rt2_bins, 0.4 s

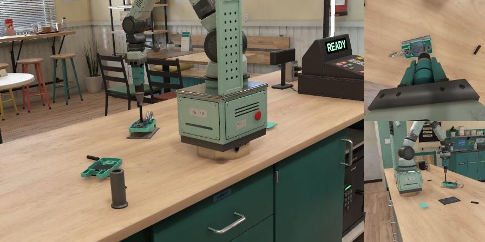R 395 35 228, 0 0 -100, -50 86 1, 37. Camera -1038 1251 552, 68 -69 -26, -72 -69 -5

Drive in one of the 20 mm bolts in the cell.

0 129 130 127 128 128 128 255
